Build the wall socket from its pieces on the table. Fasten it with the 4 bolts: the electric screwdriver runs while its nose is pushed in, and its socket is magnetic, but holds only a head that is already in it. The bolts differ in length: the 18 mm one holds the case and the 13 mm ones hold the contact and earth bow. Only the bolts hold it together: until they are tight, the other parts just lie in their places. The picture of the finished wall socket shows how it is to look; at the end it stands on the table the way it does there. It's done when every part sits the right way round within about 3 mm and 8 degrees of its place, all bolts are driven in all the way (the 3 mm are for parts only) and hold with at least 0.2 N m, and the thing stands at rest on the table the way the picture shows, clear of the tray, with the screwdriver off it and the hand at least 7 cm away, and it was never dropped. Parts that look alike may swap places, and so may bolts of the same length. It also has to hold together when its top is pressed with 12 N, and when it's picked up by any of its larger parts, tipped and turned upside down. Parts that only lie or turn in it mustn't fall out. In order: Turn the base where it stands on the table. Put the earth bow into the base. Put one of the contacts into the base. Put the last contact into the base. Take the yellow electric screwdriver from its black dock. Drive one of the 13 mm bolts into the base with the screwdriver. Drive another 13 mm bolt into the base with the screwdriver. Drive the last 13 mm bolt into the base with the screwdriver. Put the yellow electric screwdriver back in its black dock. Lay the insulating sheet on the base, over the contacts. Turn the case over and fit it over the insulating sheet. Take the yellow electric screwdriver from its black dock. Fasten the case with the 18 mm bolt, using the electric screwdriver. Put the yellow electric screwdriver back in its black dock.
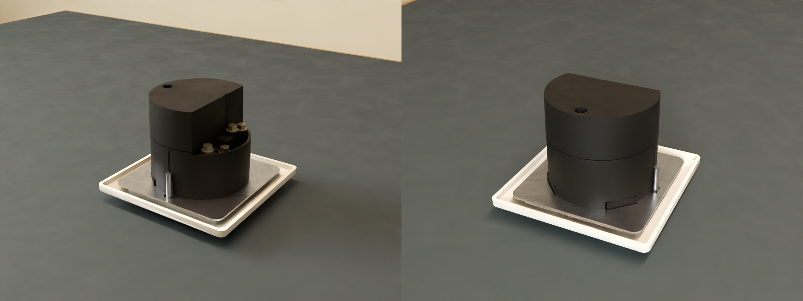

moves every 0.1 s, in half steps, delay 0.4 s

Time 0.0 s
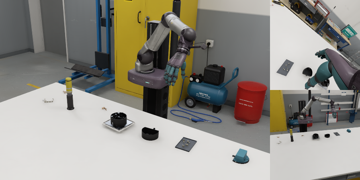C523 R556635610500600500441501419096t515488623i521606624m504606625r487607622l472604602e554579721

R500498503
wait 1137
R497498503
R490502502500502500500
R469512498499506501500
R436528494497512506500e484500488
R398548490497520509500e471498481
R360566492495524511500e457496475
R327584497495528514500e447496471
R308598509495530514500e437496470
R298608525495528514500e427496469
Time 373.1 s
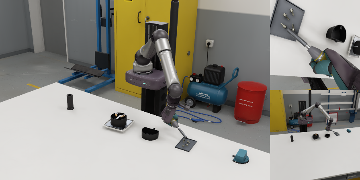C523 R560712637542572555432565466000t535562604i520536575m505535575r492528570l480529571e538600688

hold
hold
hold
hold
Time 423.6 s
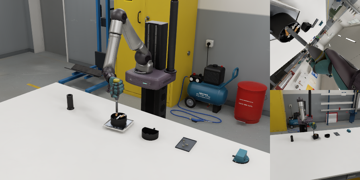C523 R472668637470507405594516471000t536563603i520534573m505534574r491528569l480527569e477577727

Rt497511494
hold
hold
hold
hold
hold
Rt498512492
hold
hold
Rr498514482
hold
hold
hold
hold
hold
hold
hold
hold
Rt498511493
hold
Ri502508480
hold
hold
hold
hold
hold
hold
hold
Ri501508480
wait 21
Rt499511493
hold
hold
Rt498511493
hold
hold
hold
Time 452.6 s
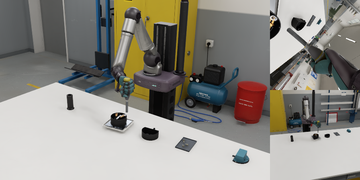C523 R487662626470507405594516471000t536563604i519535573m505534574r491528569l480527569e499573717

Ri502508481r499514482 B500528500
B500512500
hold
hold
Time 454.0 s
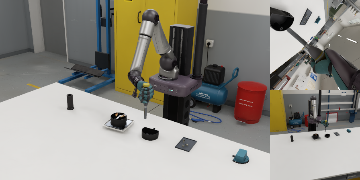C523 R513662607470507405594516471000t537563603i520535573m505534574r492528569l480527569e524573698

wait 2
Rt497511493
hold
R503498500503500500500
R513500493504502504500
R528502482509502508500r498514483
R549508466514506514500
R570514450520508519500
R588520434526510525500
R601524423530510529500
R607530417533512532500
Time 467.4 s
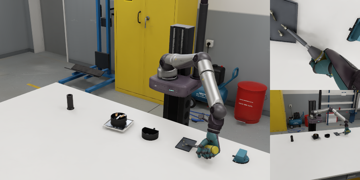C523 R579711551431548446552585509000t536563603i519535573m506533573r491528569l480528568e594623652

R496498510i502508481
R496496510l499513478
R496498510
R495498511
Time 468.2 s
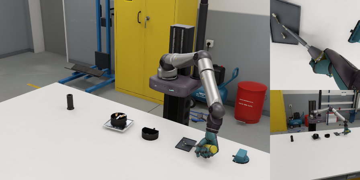C523 R578711553431548446552585509000t536563603i520535573m506533573r492528569l480528568e595620653

R496498507
hold
R499498504499500499500
Rl497513478
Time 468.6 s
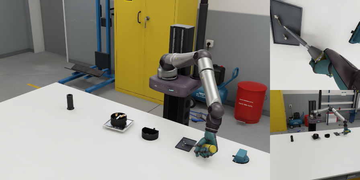C523 R577712555431548446552585509000t536563603i520535573m505533573r491528569l480528568e595619654

hold
Rm500511480
hold
Rl498513478
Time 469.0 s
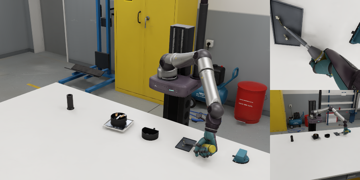C523 R577712555431549446552585509000t536563603i520535573m505533573r491528569l480528568e595619654

hold
R499494501t497511493
R499492501
R499488501m500511481
R500486500
R503482497
R507478493
R510478490i501508481
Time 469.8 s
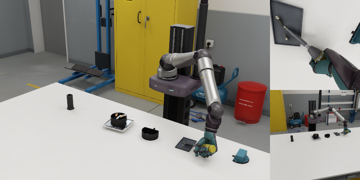C523 R577712555431549446552585509000t536563603i520535573m505533573r491528569l480528568e595619654

R508480488
R508484491
R504488496
hold
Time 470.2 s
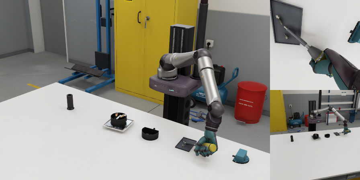C523 R577710554431548446553585509000t536563603i520535573m505533573r491528569l480528568e595618654

R501494501
hold
Ri502508481
hold
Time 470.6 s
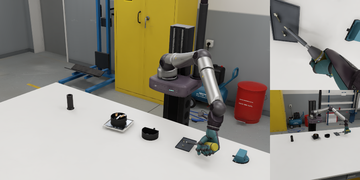C523 R578707552431548446553585508000t536563603i519535573m505533573r491528569l480528568e594619654

hold
hold
Rt498511494
hold
hold
Rt498511493
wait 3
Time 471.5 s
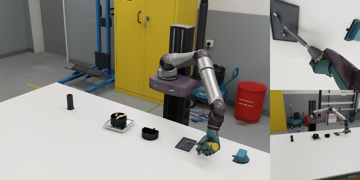C523 R578707552431548446553585508000t536563604i520535573m505533573r491528569l480528568e594619654

hold
Rt498511492
Rl499513477
hold
hold
Rl498513477
Rt498510494
hold
hold
hold
hold
hold
hold
hold
Rl497513478
Rr498514482
hold
hold
Rl498513478
hold
hold
hold
hold
hold
hold
Rt497511494
hold
Rr499514483
Rl498513477
hold
hold
hold
Rr498514483
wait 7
Rt498511492
hold
hold
hold
hold
Rt498510494
hold
hold
hold
hold
Ri501508481
hold
hold
hold
hold
hold
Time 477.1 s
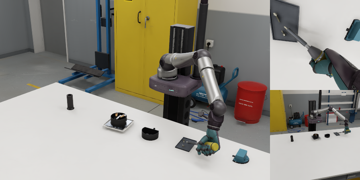C523 R578707552431548446553585508000t536563603i519535573m505533573r491528569l480528568e594619654

hold
hold
hold
Ri502508481
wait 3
R497494503
R497488503
R493478502498502496500l499513478
R489468497494504489500
R476460493490508482500
R463458490482510475500
R452456490478514471500l498513478
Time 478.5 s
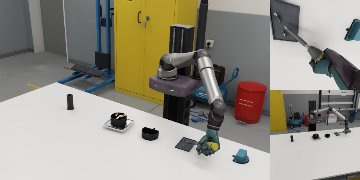C523 R578707552431548446553585508000t536563603i520535573m505533573r491528569l480528568e594619654

R443458490475516468500
R438458490472520468500
R432458493470522468500r498515484
R426458496468524472500
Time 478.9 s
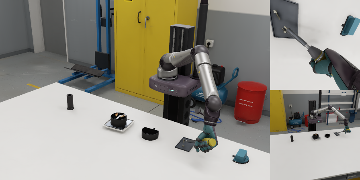C523 R574701550433551445561580500000t536563603i520535573m505533573r491528569l480528568e590614654

R421458502468526475500
R417460506468528478500
R413462511467530480500l497513478
R410462516467532482500
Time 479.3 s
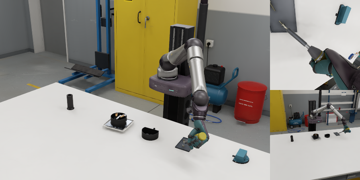C523 R564695548436553444572567481000t536563603i520535573m505533573r491528569l480528568e582604656

R406462523469534487500r498514483
R402462531469536489500
R399462539470538491500t497511494l498513478
R398464549472538492500
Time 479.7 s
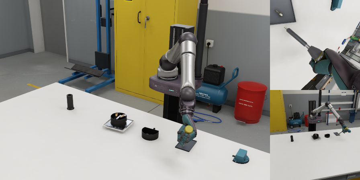C523 R551689549434551445574552458000t536563603i520535573m505533573r491529569l480528568e574597659

R395464558473540496500e510480518
R395466566476542499500
R396466575476542502500
R397466582479544502500
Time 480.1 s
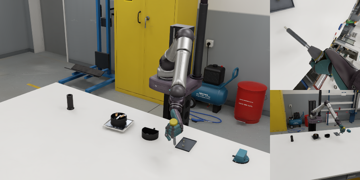C523 R535683553426546451566538436000t536563603i520535573m505533573r491528569l480528568e570592662

R399464589482544505500e539496517
R405464594483544506500
R409466601486544509500
R415468607488542510500t498511493
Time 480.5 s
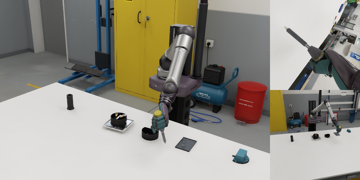C523 R520679562417541461552528420000t536563604i520535573m505533573r491528569l480528568e572589665

R421470612490542510500r499514483
R426470615492542512500e547508512
R432470618493542510500i501508481
R438472620495542511500
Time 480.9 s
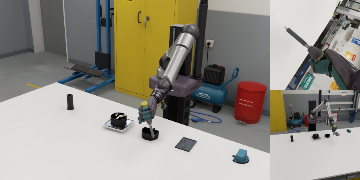C523 R503673577409535478531520407000t536563604i520535573m505533573r491528569l480528568e577587668

R443472623497542511500
R451474627499542513500
R458474628502540513500r498514483
R463474631503540514500e529506511
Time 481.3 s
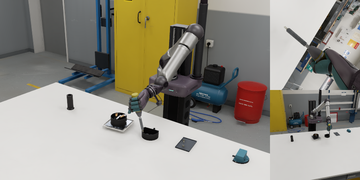C523 R489668598404527500504516401000t536563604i519535573m506533573r492528569l480528568e584588671

R468474632505540513500
R472474634506540514500t498511492l498513477
R479476632506538514500i502508481
R484484623507536513500m500511482
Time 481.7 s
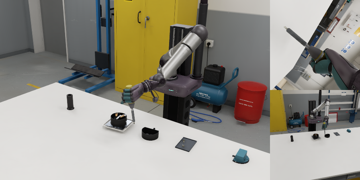C523 R481664619404520521481514403000t536563604i519534573m506533573r491528569l480528568e591589672

R490494606507532510500
R493508582506524508500
R496520557504516504500t498510494
R498526534503510503500
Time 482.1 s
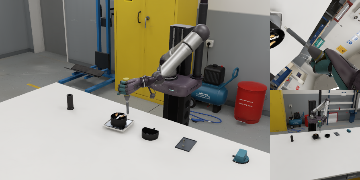C523 R477659641410512542460514410000t536564602i519534573m506533573r491528569l480528568e594589675

R498524517
R499516507
R499508504t497510494m499511482
R500504503497500497500
